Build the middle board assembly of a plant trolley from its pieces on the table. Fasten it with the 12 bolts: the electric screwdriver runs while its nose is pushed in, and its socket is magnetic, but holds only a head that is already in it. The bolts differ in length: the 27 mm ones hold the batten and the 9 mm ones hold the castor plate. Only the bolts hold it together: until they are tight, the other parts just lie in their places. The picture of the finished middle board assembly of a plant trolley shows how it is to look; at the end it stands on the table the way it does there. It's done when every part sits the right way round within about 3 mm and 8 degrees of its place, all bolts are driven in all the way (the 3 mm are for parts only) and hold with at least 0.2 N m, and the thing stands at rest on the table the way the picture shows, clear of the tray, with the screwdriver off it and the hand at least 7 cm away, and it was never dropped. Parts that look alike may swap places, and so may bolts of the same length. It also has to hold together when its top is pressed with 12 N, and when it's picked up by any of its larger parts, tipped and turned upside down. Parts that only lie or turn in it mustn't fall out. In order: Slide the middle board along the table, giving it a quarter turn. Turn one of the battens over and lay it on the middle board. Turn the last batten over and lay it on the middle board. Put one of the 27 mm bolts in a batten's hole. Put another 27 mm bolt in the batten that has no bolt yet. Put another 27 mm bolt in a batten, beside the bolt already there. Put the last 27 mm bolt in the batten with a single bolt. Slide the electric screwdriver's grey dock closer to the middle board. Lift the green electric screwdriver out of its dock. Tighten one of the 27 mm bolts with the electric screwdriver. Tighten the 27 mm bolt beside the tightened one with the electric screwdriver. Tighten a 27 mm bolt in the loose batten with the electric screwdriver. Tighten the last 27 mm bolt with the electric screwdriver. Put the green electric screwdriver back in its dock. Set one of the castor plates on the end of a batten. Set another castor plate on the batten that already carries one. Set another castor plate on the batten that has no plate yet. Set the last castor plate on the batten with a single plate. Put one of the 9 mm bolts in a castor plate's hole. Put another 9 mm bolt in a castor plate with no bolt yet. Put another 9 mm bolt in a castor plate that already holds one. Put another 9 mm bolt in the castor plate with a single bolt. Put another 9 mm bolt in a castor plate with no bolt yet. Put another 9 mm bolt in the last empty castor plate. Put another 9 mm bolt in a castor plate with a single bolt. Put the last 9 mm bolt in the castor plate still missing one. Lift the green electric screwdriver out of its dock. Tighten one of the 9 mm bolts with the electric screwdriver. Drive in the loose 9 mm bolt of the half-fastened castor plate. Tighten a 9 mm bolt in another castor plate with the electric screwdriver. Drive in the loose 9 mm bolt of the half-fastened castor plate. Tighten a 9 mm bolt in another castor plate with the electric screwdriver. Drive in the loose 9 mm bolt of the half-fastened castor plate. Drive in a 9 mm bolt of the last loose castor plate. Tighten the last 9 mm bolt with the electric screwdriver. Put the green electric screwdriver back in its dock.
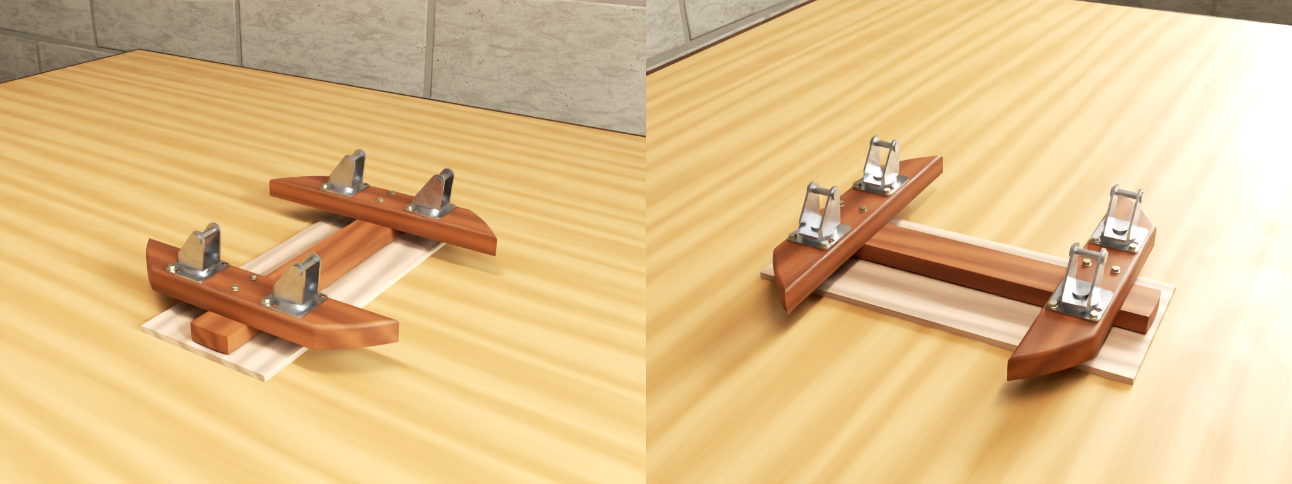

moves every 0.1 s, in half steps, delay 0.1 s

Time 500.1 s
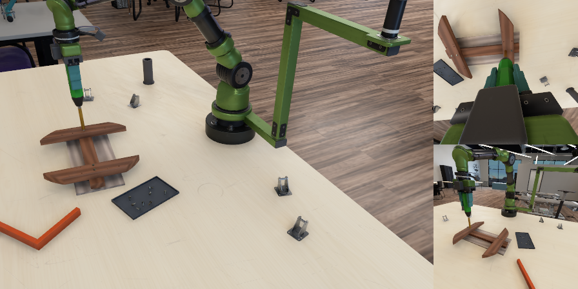C532 R402619513500600499453500588034e479549515

hold
hold
hold
R500510500
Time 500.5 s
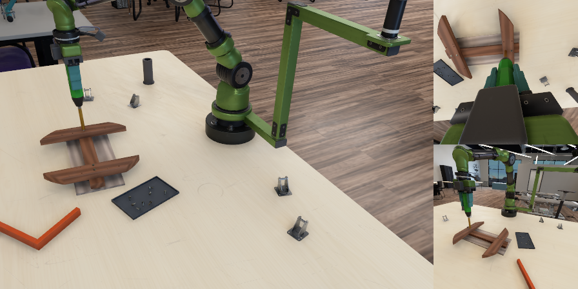C532 R402620513499600500453500588034e479549515

hold
hold
hold
hold
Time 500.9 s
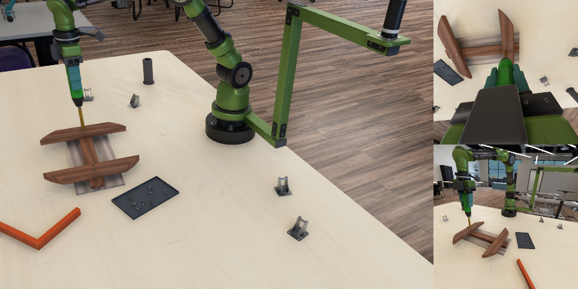C532 R402620513500600500453500588034e479549515

hold
hold
hold
R500510500
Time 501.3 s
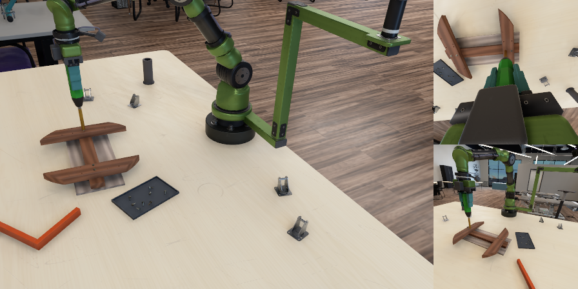C532 R402620513500600500453500588034e479550515

hold
hold
hold
hold
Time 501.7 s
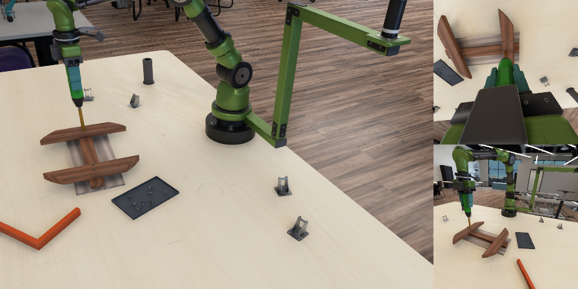C532 R402620513500600500453500588034e479550515

hold
hold
hold
hold
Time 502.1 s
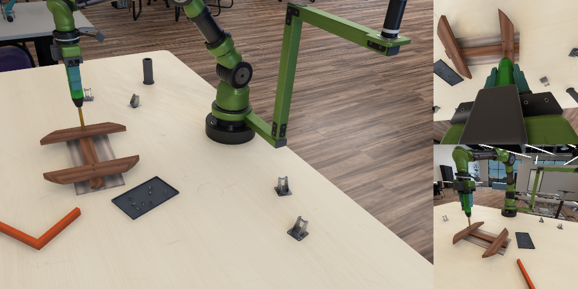C532 R402620513500600500453500588034e479550515

hold
R500510500
hold
hold
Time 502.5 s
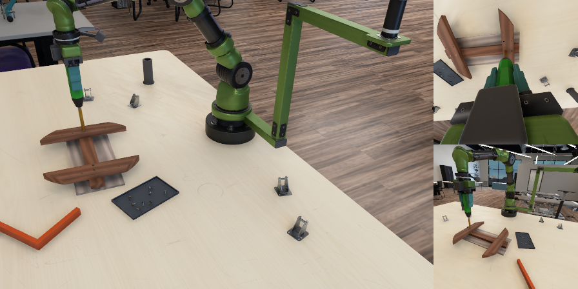C532 R402620513500600500453500588034e478550515

hold
hold
hold
hold
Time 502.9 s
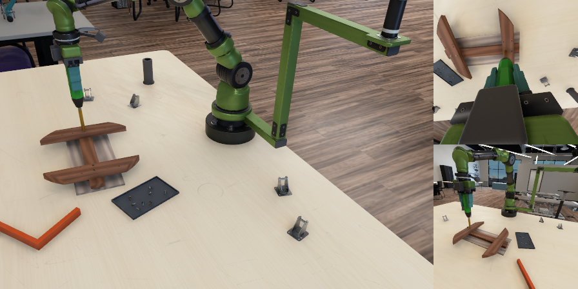C532 R402620513500600500453500588034e478550515

hold
hold
R500510500
hold
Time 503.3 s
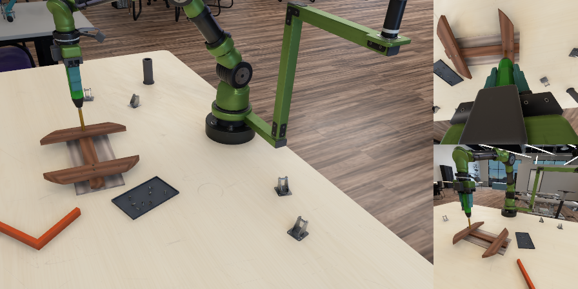C532 R402620513500600500453500588034e478550515

R500508500
hold
hold
hold
